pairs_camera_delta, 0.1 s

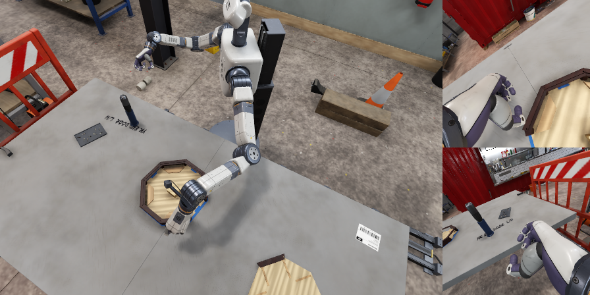R -462 -466 1365, 25 96 9, -93 26 -27, 20, tips 17 22 106, 17 71 107, 7 43 74, -10 40 66, -21 39 59. L -189 313 924, -13 43 89, 50 -75 43, 15, tips 17 -26 107, 17 -69 108, 7 -43 74, -10 -40 66, -21 -39 59. Base. Camera 1048, 5 -54 -84

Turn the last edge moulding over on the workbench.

R: position x=+1 y=+1 z=-1 rotation rx=+0.1 ry=+0.0 rz=+0.1 grip=+1 thumb thumb_x=+0 thumb_y=+0 thumb_z=+1 index index_x=+0 index_y=+0 index_z=+0 middle middle_x=+0 middle_y=+0 middle_z=+0 ring ring_x=+0 ring_y=+0 ring_z=+0 little little_x=+0 little_y=-1 little_z=-1 | L: position x=+1 y=+2 z=+0 rotation rx=+0.1 ry=+0.0 rz=+0.0 thumb thumb_x=+0 thumb_y=+0 thumb_z=+0 index index_x=+0 index_y=+0 index_z=+0 middle middle_x=+0 middle_y=+0 middle_z=+0 ring ring_x=+0 ring_y=+0 ring_z=+0 little little_x=+0 little_y=-1 little_z=+0 | base forward=-28 left=+20 turn_left=+4.2
